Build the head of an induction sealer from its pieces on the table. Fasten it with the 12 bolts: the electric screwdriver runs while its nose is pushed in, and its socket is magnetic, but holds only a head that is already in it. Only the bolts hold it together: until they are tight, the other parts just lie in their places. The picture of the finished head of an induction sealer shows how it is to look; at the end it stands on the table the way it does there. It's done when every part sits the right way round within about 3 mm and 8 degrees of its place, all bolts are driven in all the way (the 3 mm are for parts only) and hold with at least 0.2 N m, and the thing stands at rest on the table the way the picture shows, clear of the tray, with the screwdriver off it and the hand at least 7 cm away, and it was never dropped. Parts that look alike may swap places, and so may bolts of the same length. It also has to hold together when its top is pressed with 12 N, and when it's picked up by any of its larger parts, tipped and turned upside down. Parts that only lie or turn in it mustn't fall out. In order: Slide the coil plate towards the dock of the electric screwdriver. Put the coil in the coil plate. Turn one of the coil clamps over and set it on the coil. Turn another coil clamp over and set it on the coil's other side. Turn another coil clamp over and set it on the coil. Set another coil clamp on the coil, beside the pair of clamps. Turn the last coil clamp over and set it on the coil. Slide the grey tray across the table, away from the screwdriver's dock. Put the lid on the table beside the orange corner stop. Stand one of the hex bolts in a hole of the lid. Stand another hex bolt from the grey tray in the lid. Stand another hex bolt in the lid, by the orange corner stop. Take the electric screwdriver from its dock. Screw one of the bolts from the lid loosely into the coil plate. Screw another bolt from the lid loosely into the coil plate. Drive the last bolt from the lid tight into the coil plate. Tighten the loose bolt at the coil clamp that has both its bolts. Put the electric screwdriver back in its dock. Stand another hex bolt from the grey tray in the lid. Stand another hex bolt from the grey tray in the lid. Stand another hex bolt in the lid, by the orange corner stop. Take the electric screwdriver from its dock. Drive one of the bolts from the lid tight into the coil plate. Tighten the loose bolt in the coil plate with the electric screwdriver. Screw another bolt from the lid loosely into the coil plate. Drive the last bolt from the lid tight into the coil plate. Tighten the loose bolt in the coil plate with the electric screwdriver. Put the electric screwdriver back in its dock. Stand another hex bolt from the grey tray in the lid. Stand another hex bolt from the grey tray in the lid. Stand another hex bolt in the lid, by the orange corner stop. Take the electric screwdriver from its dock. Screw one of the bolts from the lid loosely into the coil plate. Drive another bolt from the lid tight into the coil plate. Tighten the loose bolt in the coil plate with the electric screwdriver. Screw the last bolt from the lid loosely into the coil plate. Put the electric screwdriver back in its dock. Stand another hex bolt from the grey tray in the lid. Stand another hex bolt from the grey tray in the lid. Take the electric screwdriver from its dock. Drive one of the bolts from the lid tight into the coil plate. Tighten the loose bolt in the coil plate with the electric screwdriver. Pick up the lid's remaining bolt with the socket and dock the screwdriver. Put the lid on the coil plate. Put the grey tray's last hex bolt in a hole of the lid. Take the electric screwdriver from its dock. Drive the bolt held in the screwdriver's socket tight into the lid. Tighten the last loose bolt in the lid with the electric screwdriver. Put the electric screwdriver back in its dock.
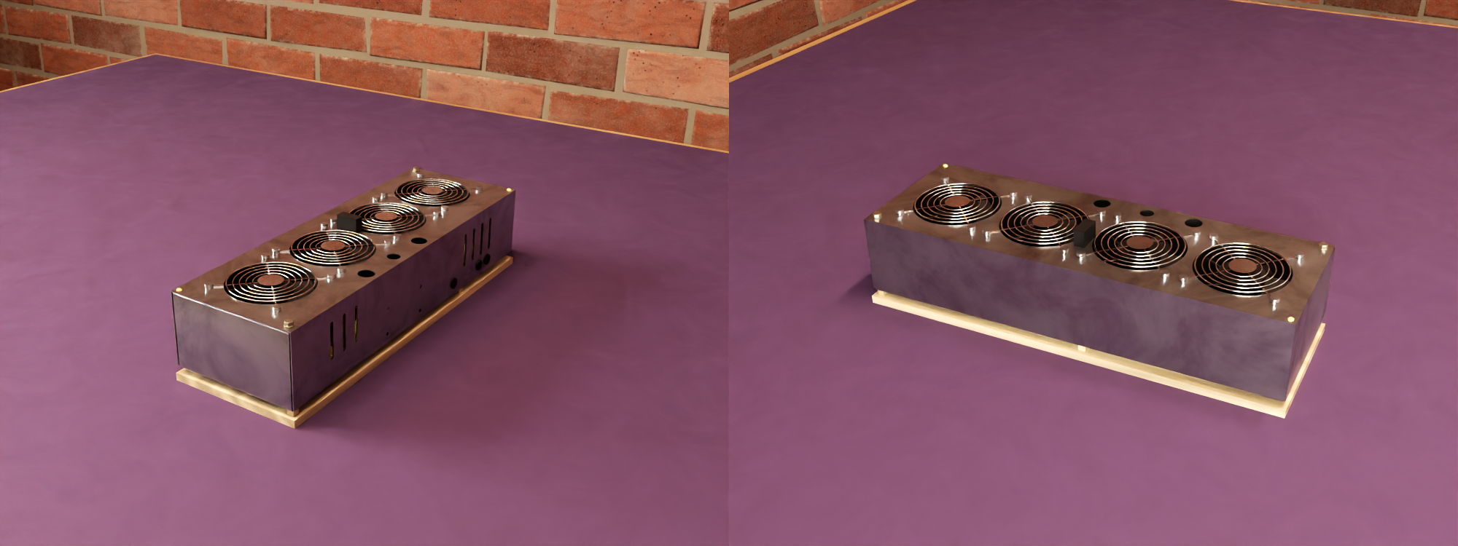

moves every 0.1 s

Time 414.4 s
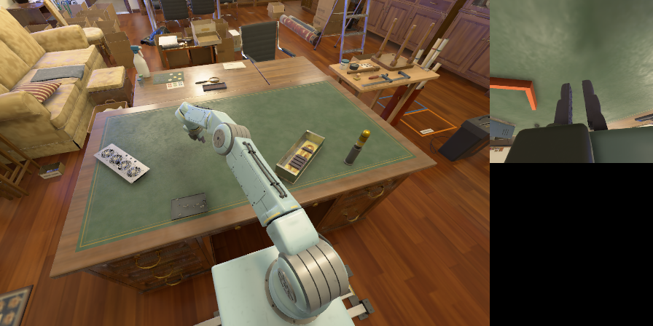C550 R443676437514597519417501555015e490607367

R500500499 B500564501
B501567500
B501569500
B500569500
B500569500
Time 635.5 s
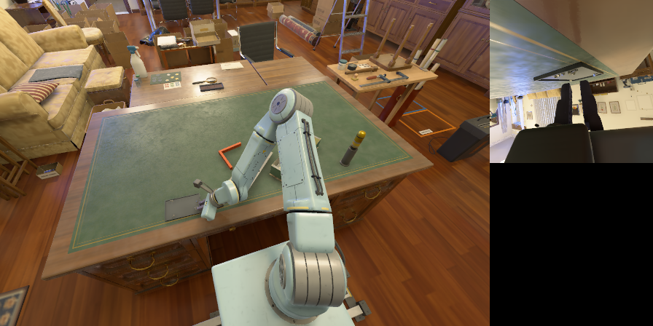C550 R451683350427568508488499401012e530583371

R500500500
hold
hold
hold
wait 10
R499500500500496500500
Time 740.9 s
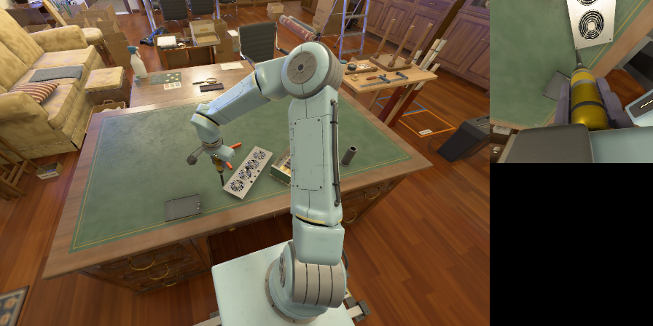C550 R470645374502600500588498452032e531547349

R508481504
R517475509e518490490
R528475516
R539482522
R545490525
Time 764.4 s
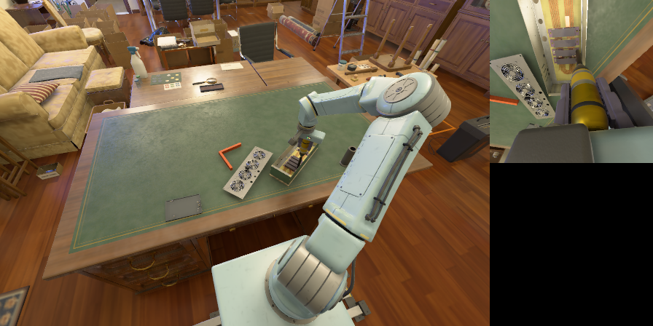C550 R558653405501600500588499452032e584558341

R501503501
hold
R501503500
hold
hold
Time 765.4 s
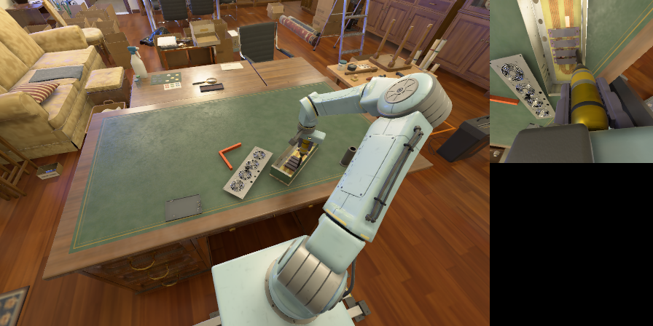C550 R558653405501600500588500452032e584559341

hold
hold
R500503500
hold
R500504500
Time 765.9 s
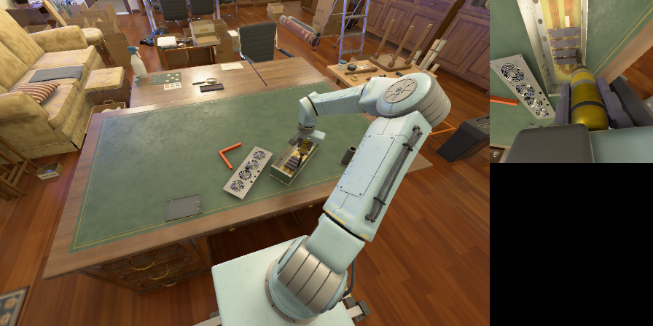C550 R558653405501600500588499452032e584559342

hold
hold
hold
hold
hold
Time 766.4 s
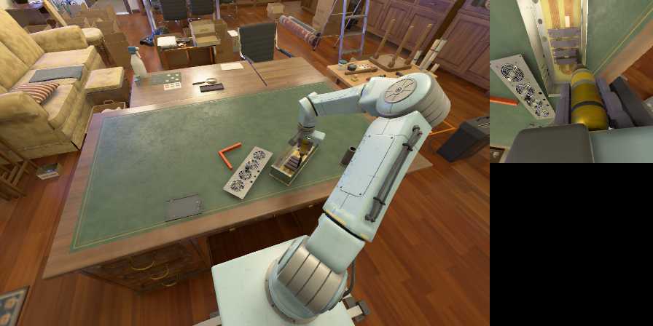C550 R558654405501600500588499452032e584559342

hold
hold
hold
hold
R500503500
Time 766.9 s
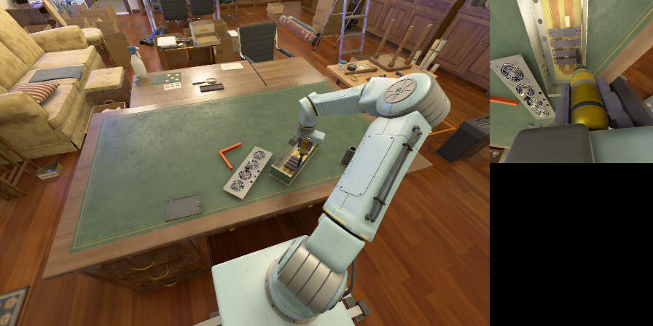C550 R558654405501600500588499452032e584559342

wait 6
R500502500
R501499499
R501499499
hold
R501502500
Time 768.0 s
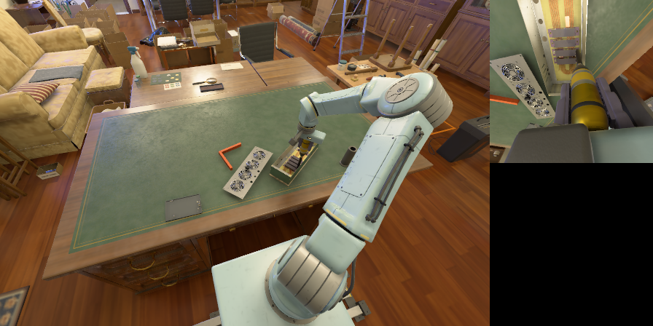C550 R558653405500600500588500452032e584558341

R500505500
hold
R500504500
hold
hold
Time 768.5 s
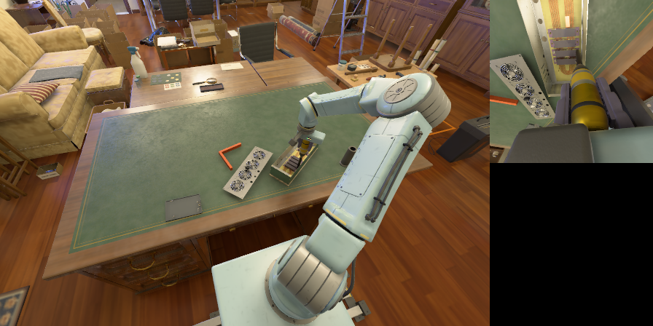C550 R558654405501600500588500452032e584559342

hold
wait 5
R501499500
R501496500
R500496500
hold
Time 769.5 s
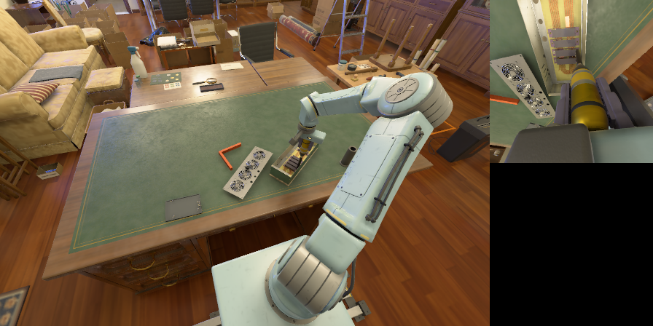C550 R558653405500600500588500452032e584558341

R499496500
R500495501
hold
hold
R500500500
hold
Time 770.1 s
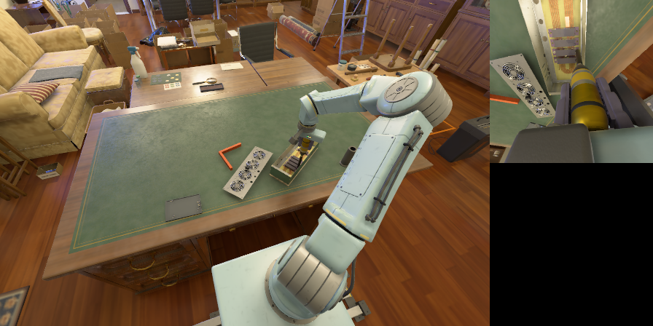C550 R558652405501600500588499452032e583558341

hold
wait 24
R500497500
R500491500
R500483499
R501475500
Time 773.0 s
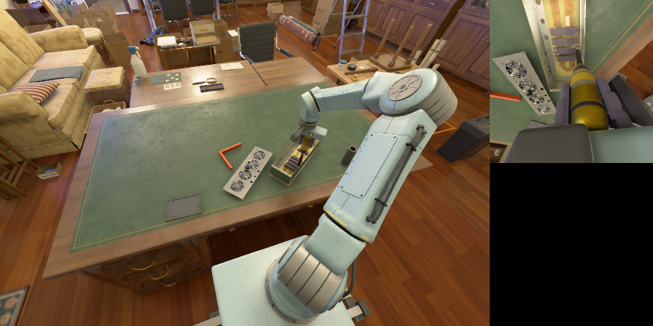C550 R558648405500600500588500452032e583556339

R501471501e498489490
R500475501
R503482501
R511488501
R521491501
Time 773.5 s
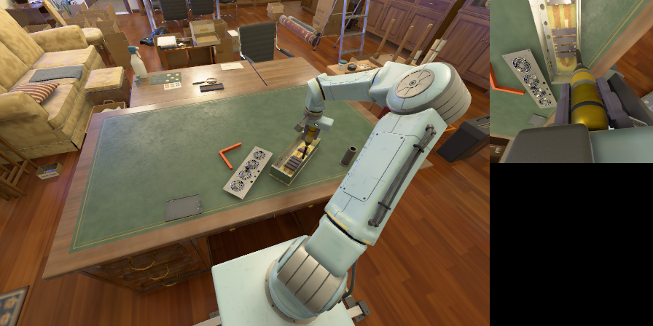C550 R561637406500600500588500452032e582551335

R533491502
R541489503
R547488503e516506491
R549488504
R549488505
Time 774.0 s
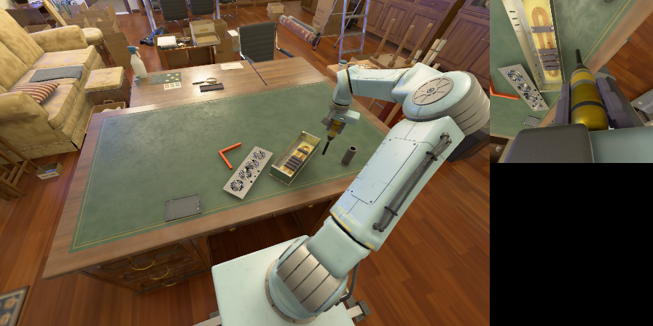C550 R585631408500600500588500452032e589553331

R547488506500500499500
R548489505
R548489506e512514503
R545488506
R539489505
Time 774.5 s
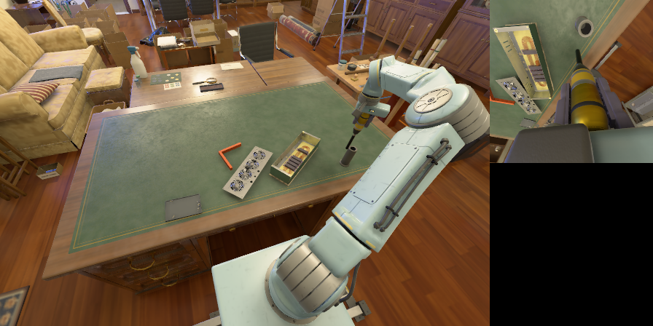C550 R610625411500600500588500452032e595559332

R529492504
R518495502
R508498501
R502499500
hold
hold
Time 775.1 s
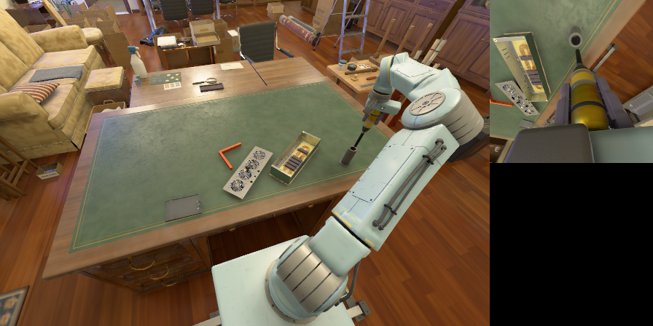C550 R617623412500600500588500452032e596562334

hold
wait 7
R501501501
R502503504
R504509508
R505516510
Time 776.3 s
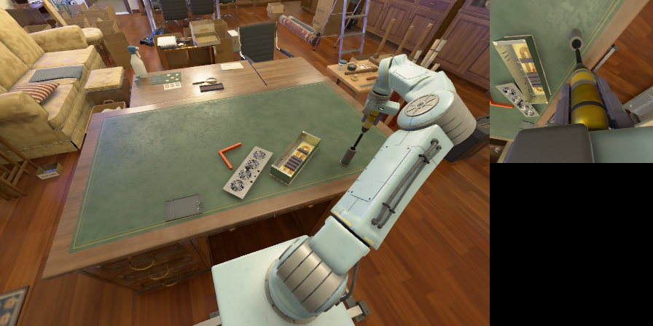C550 R618626415500600500588500452032e596565336

R504524509
R502530505
R501534501e510517503
R501535500
R500535500
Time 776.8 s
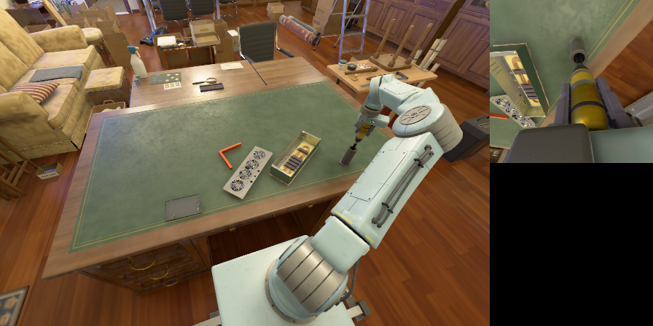C550 R619644417500600500588500452032e600574339

R499532500
R499527499
R499520499
R499512500
R500506501
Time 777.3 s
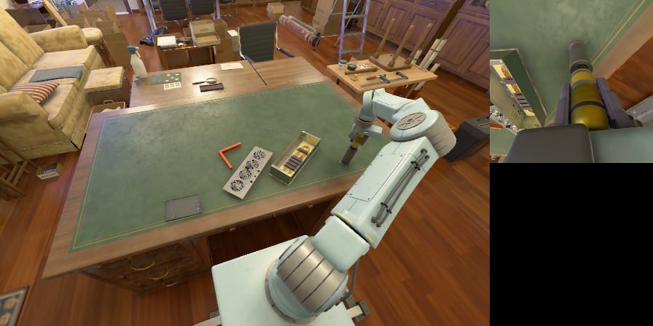C550 R619655417501600500588499452032e602579340

R500503501
hold
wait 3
R499501501500500501514
R499501501500500501509
hold
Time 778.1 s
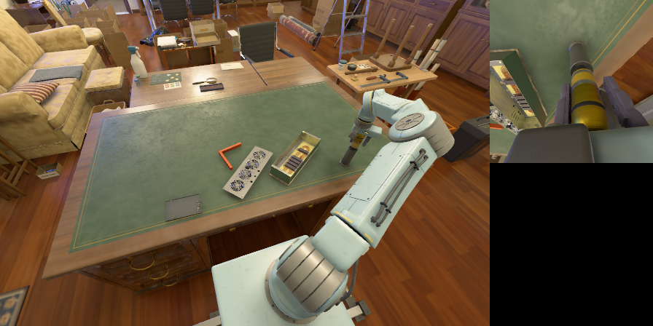C550 R619656417500600499587499451041e602580341

R499501500
hold
hold
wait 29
R499498501
R499491501
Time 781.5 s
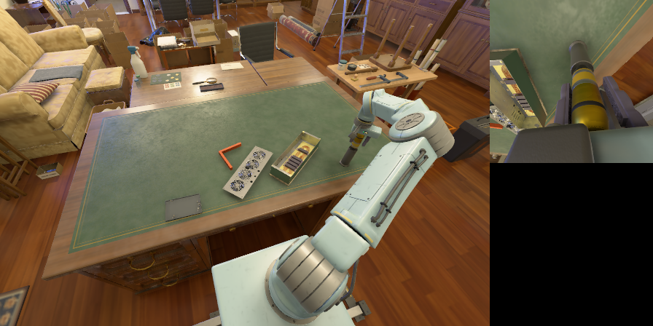C550 R619656417500600499587500452041e602580341

R500479501e498492498
R501467503
R502461504
R500465503
R498474499
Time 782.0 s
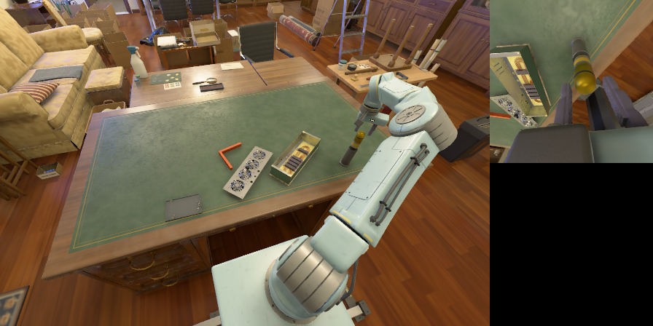C550 R619639418500600500588500452041e598574341

R491484496499500500500
R480490492497500501500
R467491487496500502500e496481490
R455491484495500503470
R449493482495500503500
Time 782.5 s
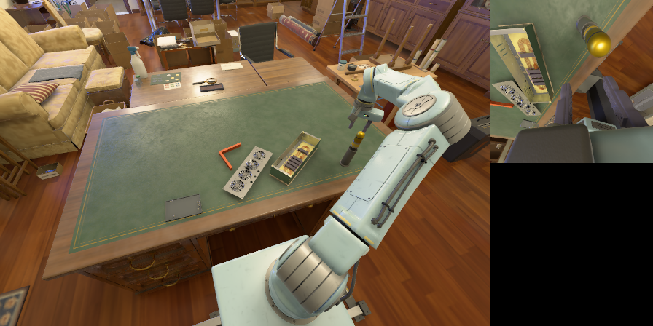C550 R605633413498600494587499451041e595564337

R445496481494500503500
R446498479494500504500e490483492
R448499479494500504500
R450499479494500504500
R449498481494500504500e489488498
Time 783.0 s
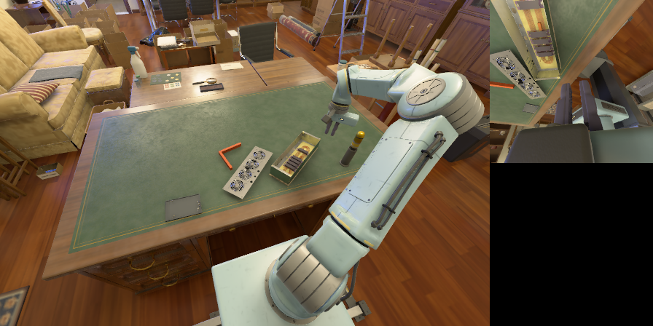C550 R577631402492598484587499451011e588554333

R448497481494500504500
R449497481494500503500
R447497479494500503500e487492501
R448497479494500504500
R448496480494500504500
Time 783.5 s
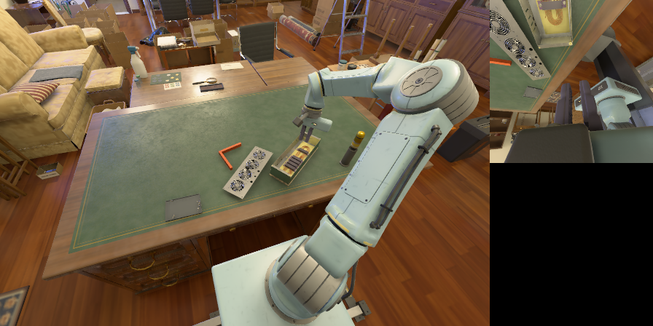C550 R549630390486595473587499451011e581548333

R448495482494500504500e486495507
R448494483494500504500
R447495484494500504500e485500511
R447498483494500503500
R448501482494500504500
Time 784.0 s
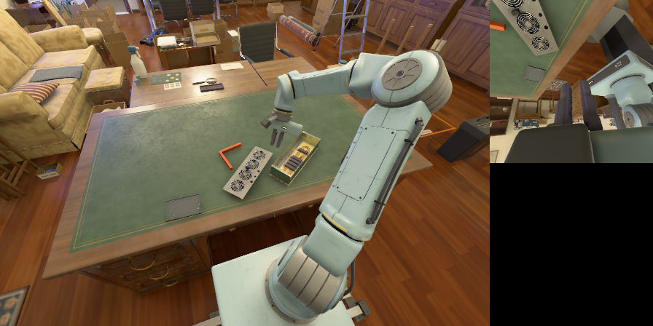C550 R521628380481591463587498451012e572547338

R448500482494500504500e484505514
R448499483494500504500
R448501483494500504500
R448503482494500503500e479508518
R447504481495500503500
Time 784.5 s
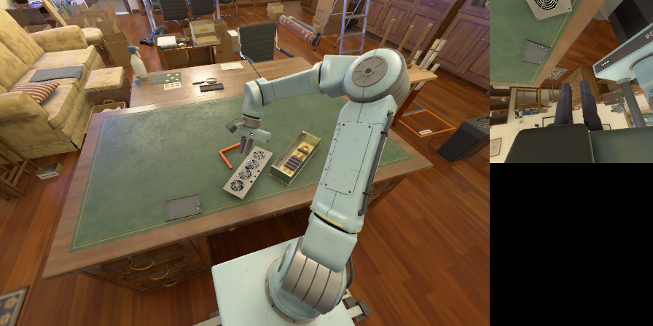C550 R495628371476585454588499452011e561550346

R447504481495500504500e476511519
R447503481494501504500
R446503481494501504500e472514519
R447504480495500504500
R447504479494500504500
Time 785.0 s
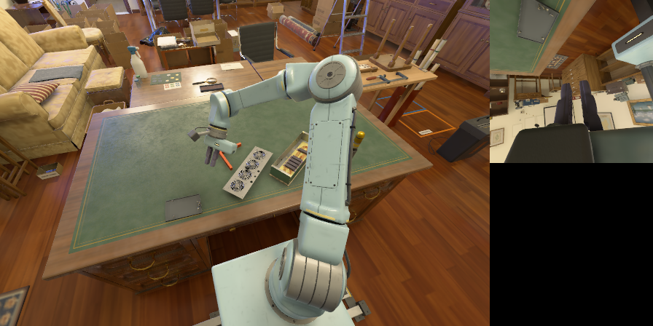C550 R463630359471578445587499452011e546556356

R447504480494500504500e466517516
R450506483495500503500
R458512487496501503500
R467522489496501503500e476525515
R477534491
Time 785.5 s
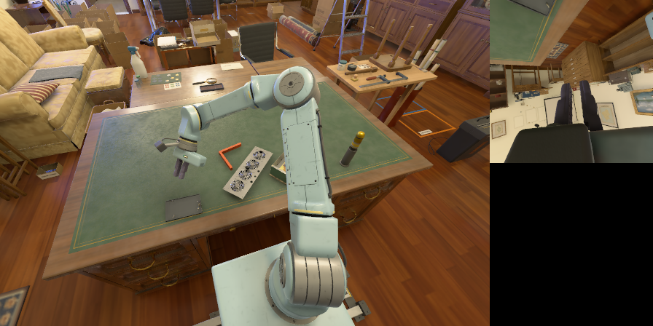C550 R439636350467571438587498451011e528567364

R484544493498500502500
R487550495e485537516
R488554497499500501500
R488555498
R487552498499500501500
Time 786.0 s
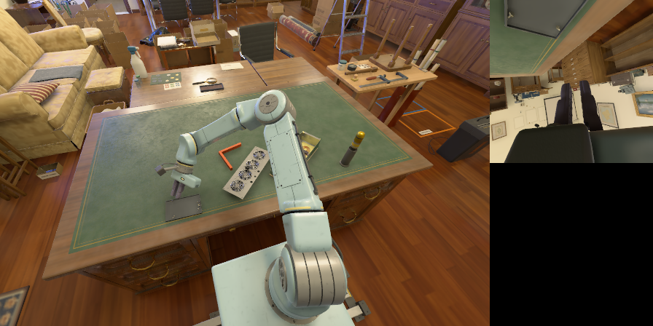C550 R431663347465568435588499452011e518586371

R487550499e484542508
R489543499499501501500
R493531498
R496518498
R499508499
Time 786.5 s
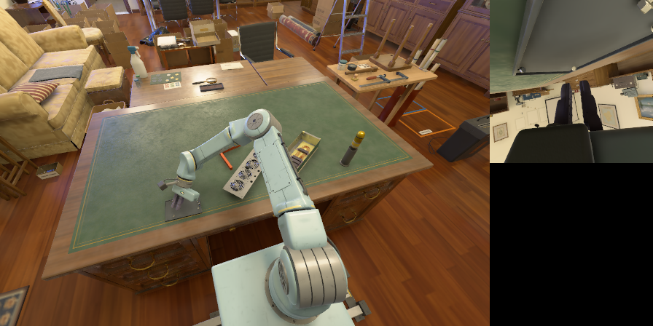C550 R426683346464566434587499451011e512603374

R500502500
hold
R500500500
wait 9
R500500500500500500503
R499501498500499500503
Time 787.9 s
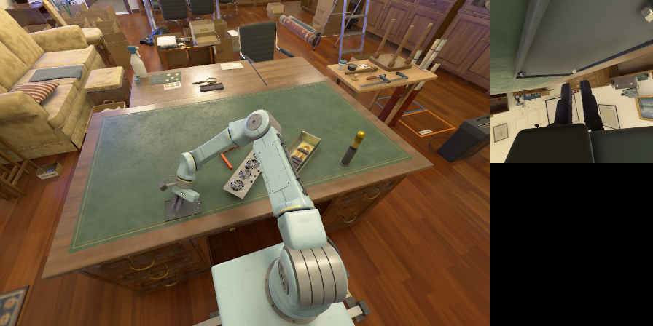C550 R426683346464567435587499451015e511603374

R497503495500499500494
R496506493
R496509491500499500500
R496508491
R496505493
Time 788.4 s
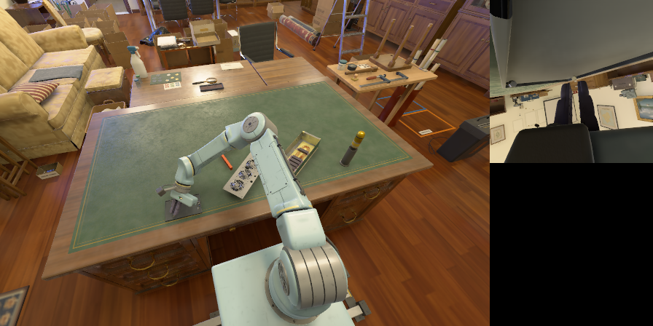C550 R424686342465567434588499453009e508605373

R498503496
R499501498
hold
hold
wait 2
R500502500
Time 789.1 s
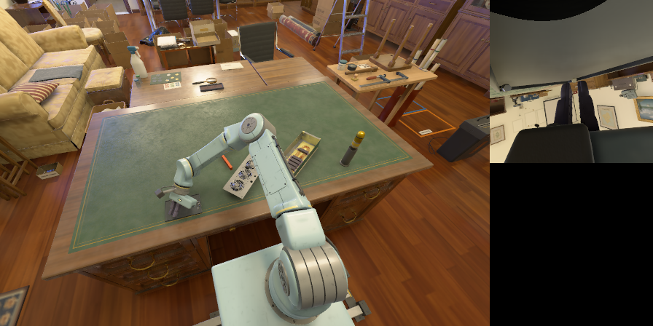C550 R423687341465567434588499453009e508605373

R500503500
R500503500
R500502499
R500502499
R500502499
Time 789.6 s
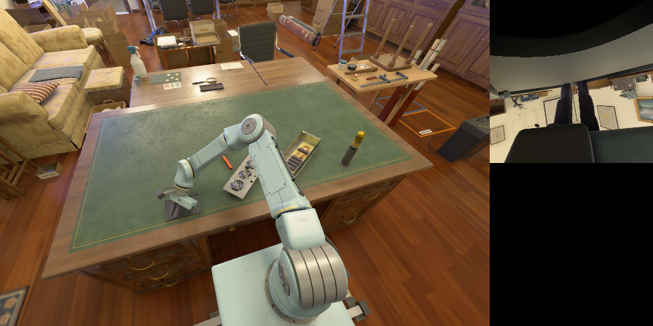C550 R423688340465567434588499453009e507606373

R499502500
R500500500
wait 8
R500500500500500500491
hold
hold
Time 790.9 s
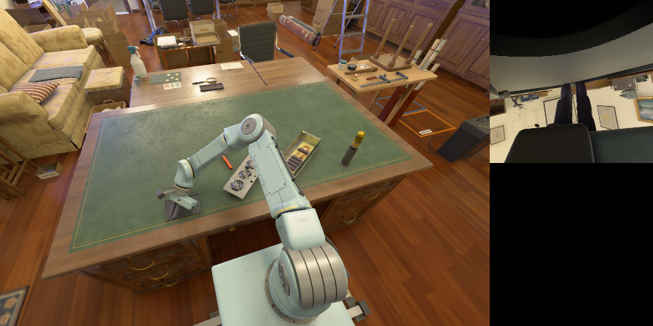C550 R423688340465567434588499453006e507606373

hold
hold
hold
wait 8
R500496500
R501492500500499499500
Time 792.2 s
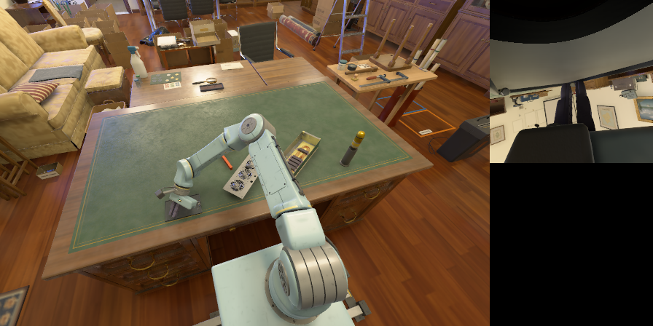C550 R424687340465567434588499453006e507606373

R506488502503496498500
R514486505507492497500
R526487511513486495500
R536491517518481493500
R543495520521477493500e497456486
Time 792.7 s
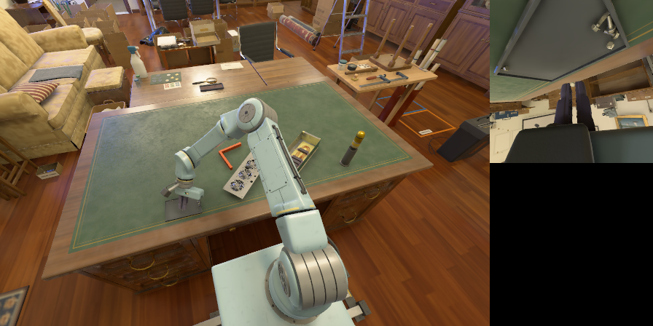C550 R436681346486582445597500475006e506590370

R546497522524475494500
R545499523525475497500
R543499523525475499500e502460481
R545497525526475501500
R545494524525476504500
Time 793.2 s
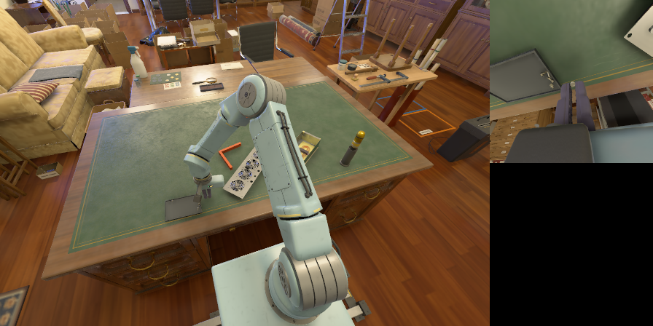C550 R458680358504598481599500517006e507567360

R542493522523477506500
R538495519520479506500e499467475
R528497514515483505500
R516499509510489504500e478484479
R508500505505494503500e476490482
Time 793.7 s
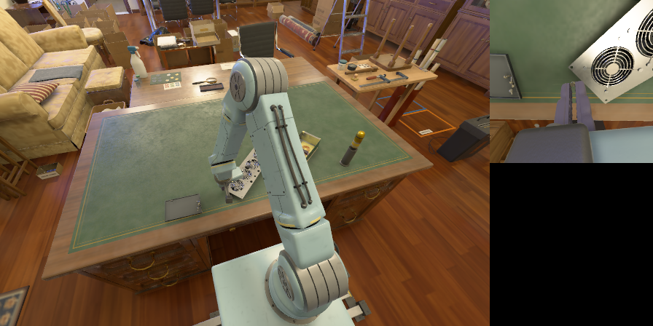C550 R476679368493599515587499550006e505552348

R503499501
hold
hold
hold
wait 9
R498502502
